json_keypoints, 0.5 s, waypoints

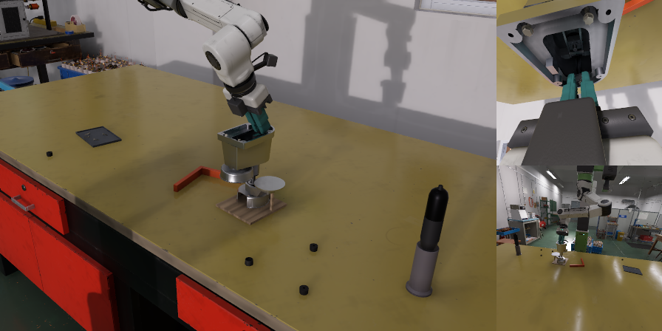R 673 -121 958, 52 -1 -86, 2 100 0, 11. Base. Camera -126 -796 1346, 67 60 -43, 67 -74 2
{"arm": {"points": [610.6, -119.8, 1060.7, 672.4, -136.1, 957.9, 672.9, -105.1, 958.0]}, "base": [0.0, 0.0, 0.000]}

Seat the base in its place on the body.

{"arm": {"points": [615.7, -119.0, 1091.6, 662.8, -155.4, 981.6, 664.2, -84.5, 981.5]}, "base": [0.1, -0.5, 0.000]}
